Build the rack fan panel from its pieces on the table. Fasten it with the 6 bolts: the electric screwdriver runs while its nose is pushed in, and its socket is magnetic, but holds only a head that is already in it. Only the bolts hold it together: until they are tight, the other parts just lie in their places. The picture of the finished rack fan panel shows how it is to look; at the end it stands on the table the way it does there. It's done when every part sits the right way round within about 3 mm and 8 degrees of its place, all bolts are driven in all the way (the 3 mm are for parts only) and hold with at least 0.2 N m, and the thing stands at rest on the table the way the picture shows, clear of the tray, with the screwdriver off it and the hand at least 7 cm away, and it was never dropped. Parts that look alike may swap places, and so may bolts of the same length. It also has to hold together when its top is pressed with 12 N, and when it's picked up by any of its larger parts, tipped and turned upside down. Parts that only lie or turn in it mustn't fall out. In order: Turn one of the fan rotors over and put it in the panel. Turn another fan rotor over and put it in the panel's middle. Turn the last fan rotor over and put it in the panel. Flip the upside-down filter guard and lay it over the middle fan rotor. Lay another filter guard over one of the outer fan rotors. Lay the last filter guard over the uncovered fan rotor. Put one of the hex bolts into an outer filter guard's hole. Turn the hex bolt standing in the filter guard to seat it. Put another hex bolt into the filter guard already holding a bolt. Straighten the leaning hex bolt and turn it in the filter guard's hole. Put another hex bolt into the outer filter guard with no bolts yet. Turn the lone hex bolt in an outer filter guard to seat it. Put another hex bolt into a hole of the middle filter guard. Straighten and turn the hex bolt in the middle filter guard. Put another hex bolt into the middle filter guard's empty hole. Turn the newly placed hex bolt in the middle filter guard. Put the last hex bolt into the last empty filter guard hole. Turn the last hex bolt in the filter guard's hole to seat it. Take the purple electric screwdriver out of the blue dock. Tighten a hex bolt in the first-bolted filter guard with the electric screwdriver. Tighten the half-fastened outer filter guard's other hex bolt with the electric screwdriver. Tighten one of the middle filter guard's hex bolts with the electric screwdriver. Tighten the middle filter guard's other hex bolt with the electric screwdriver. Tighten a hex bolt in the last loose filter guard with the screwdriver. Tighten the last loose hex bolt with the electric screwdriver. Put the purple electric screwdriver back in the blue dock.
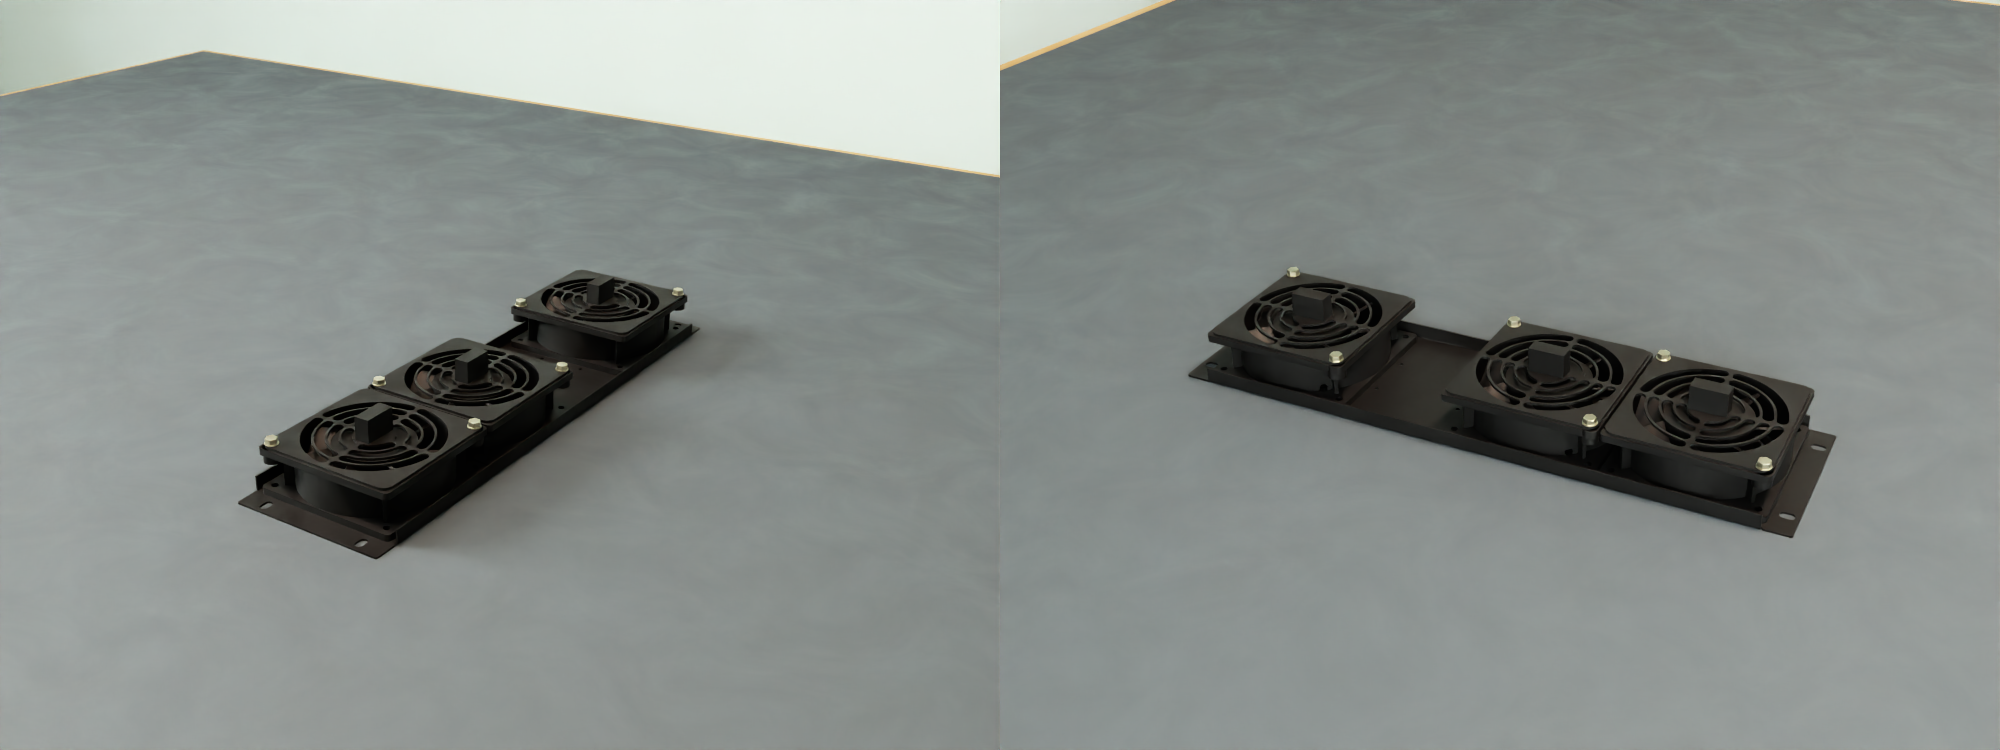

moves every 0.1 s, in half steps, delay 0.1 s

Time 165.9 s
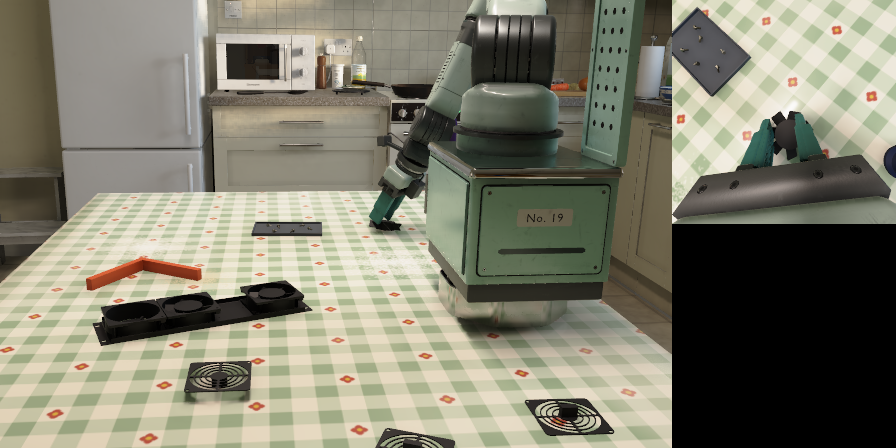C515 R526594619459587529557499582029e583469600

hold
R501502502500500500495
hold
R501504502500500500525
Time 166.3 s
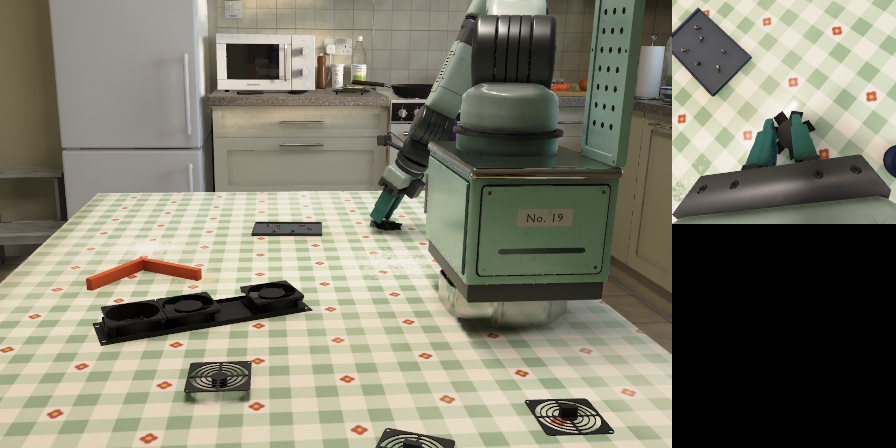C515 R526594619459587529557499582021e583469600

hold
hold
hold
R500500500500500500495
